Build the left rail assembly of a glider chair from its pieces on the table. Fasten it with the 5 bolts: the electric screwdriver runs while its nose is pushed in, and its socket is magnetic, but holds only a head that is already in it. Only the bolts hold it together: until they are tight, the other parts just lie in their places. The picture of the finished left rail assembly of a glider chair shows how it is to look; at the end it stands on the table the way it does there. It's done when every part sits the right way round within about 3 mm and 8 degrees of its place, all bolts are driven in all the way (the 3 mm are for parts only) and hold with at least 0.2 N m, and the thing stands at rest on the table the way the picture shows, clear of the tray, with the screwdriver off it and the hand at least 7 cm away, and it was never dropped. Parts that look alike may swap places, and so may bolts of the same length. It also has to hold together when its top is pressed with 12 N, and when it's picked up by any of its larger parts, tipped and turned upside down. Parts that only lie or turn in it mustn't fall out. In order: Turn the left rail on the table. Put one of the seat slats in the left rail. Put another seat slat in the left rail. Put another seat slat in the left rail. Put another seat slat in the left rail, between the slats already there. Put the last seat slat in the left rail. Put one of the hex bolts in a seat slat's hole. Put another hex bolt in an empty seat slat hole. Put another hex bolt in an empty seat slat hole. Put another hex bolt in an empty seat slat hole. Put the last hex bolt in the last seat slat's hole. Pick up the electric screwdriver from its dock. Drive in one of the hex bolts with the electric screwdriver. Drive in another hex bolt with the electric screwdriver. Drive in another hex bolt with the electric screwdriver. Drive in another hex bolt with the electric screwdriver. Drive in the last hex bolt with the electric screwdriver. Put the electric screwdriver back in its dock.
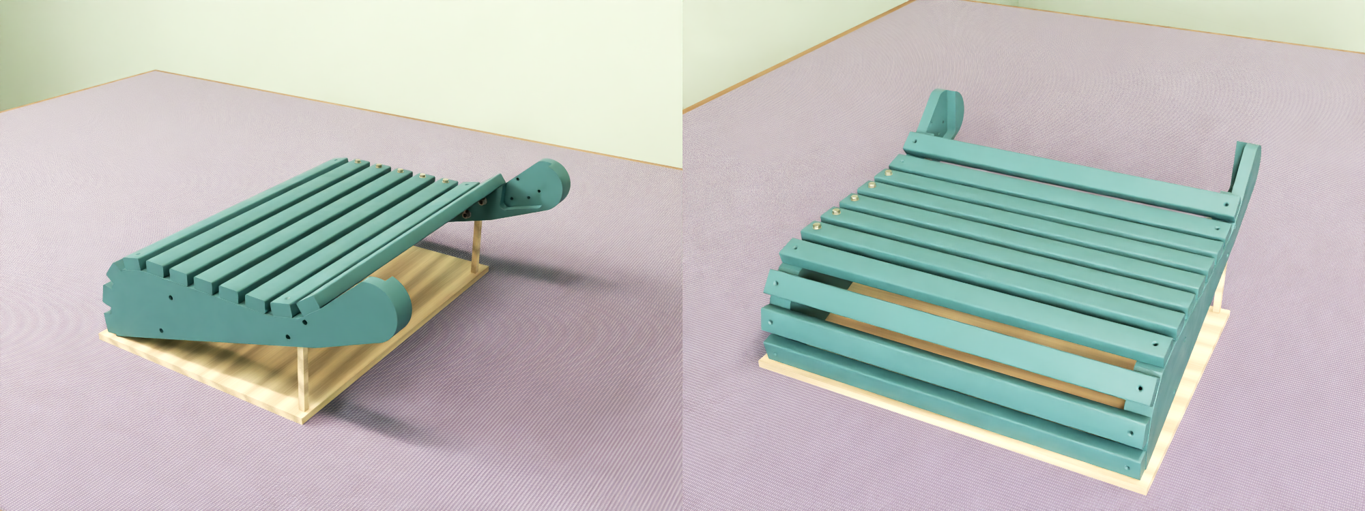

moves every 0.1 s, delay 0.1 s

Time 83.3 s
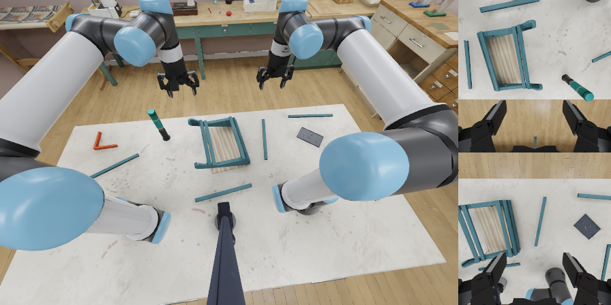C560 R546621401500600501599500510085 L451614382500600500401500490086

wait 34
R499501499500499500500 L500502501500501500496
R496505494500495500500 L498510504500508500500
R491511488500490500494 L495521509500517500491
R484518481500484500500 L493533514500526500500
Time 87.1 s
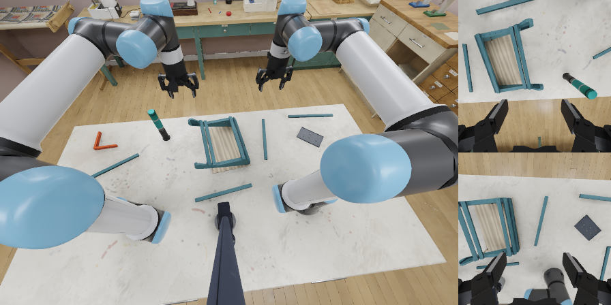C560 R545622400500600500599500516085 L450617384500600500400500498075

R480523475500479500491 L491541518500533500492
R477527472500476500500 L490546521500537500500
R476528471500475500496 L490546521501538500493
R474528470500474501500 L491547521501539500500
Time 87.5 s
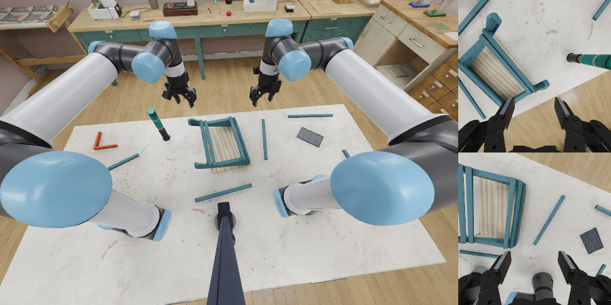C560 R535633389501600500588499547070 L446636392500600499412500547058

R474527469500475501495 L492546521501539500493
R476528469500475500500 L492546520501538500500
R477529469500475501496 L491545519501535500496
R476528469500475501500 L493539516501529500500
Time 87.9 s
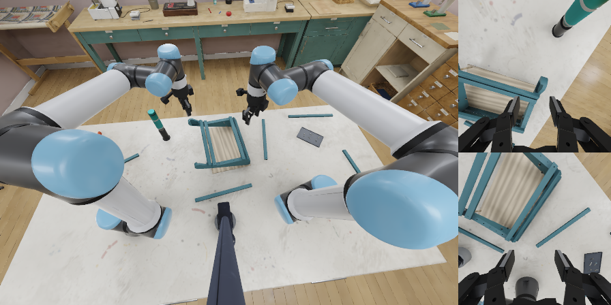C560 R524646375501600500563499577060 L443656401500600499453500588044

R475527468500475501495 L495531512501521500500
R475527469500475501500 L497523506501511500500
R474527469500474501495 L498517503
R474526471500475501500 L499508501
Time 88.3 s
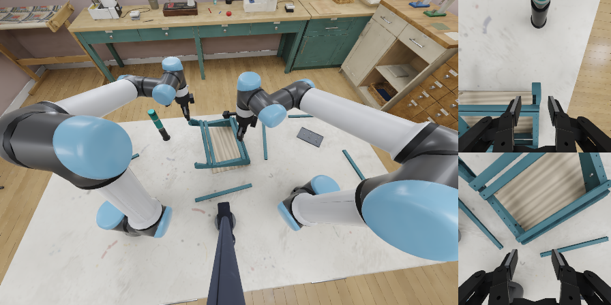C560 R513658361500600500529500596050 L441669405500600499477500597044

R475527472500476501496
R477526473500476501500
R480524475500478501500
R485522480500483501500
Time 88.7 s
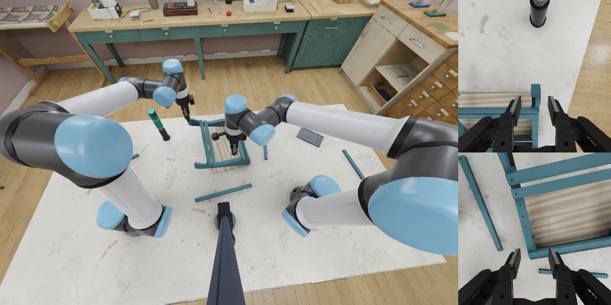C560 R502670349500600501492499600046 L440670405500600500477500597044

R488522486500488501500
R493518493500494501500
R498513498500498501503
R500506500
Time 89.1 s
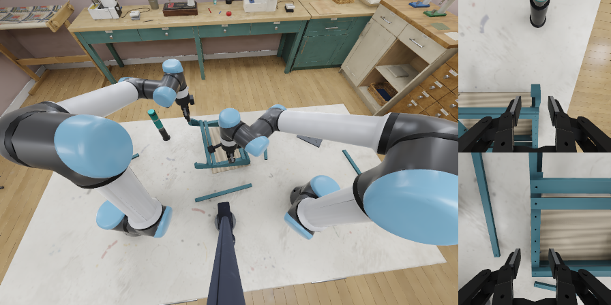C560 R498678344500600501477499597046 L440670405500600500477500597044

R500503500
R500500500500501500495
R500500500
hold
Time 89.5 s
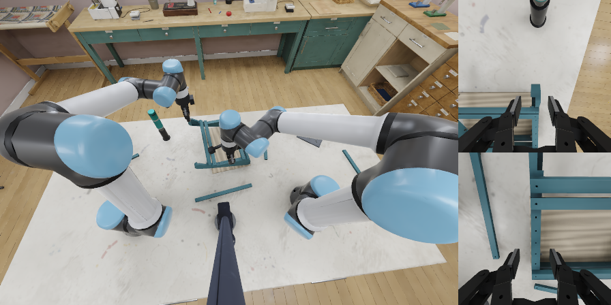C560 R498679344500600501477499597044 L440670405500600500477500597044

hold
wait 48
R500502500 L500503500
R500507501499499500500 L500507501
R499512502 L500512501500501499500
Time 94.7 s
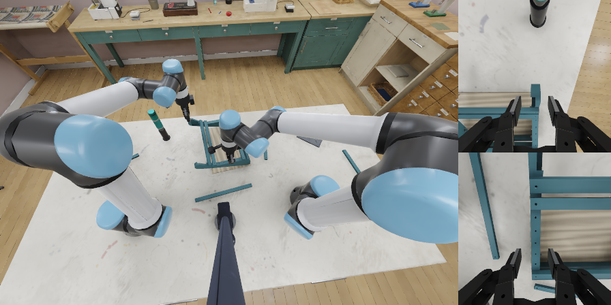C560 R498680344500600501477499597044 L441671405500600500477500597044

R499515501 L499514501
R500515500 L499515500
R500515500 L500515500
R500513500 L500513500
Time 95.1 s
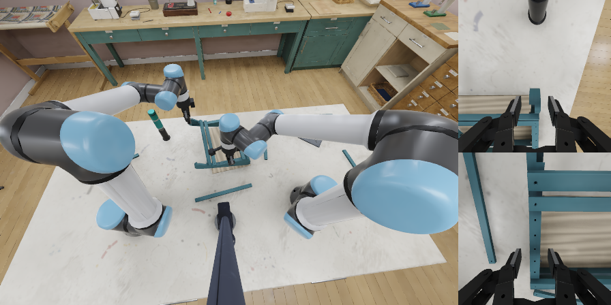C560 R498686344500600500477500597044 L440676405500600500478500598044

R500510499 L500509500
R500507499 L500506500
R500505500 L500505500
hold
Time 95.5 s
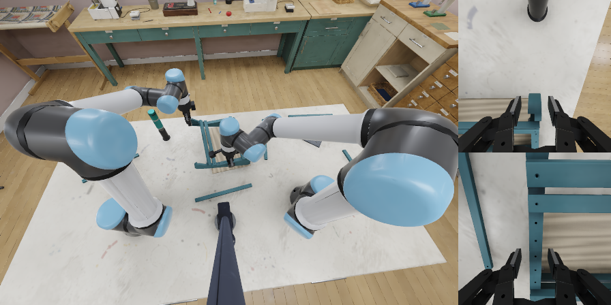C560 R498690344500600500477500597044 L440681406500600500478500598044

hold
R500500500500500500460 L500500500500500500460
R500500500500500500460 L500500500500500500460
R500500500500500500461 L500500500500500500460
